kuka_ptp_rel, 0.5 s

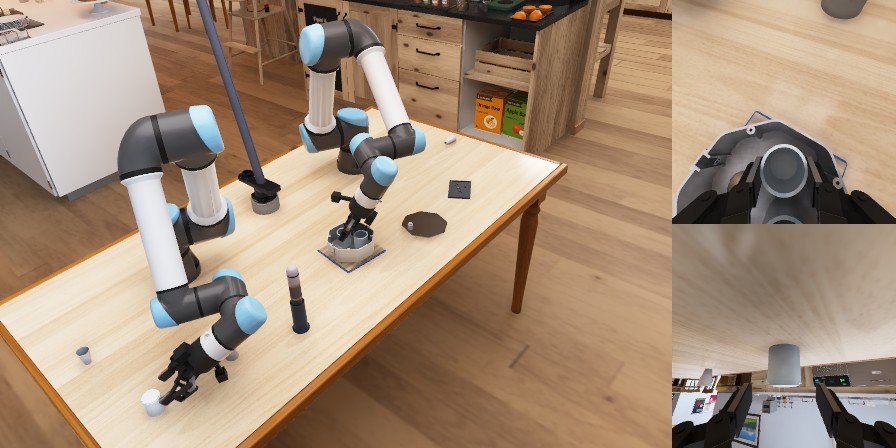R joints -27 28 119 142 145 -84, 478 -703 65, -41 -71 -57, 86 -50 0, 66. L joints 26 22 107 109 69 -135, 392 10 62, -45 -18 -88, -39 92 1, 43. Camera 1403 -985 1093, -59 56 -58, 72 69 -8

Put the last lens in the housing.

R: PTP_REL {A1 -1.96, A2 2.84, A3 1.27, A4 6.91, A5 0.11, A6 -3.42}
L: PTP_REL {A1 -0.01, A2 -1.23, A3 -0.72, A4 -1.90, A5 -0.01, A6 -0.01}
L: GRIP(58.1)
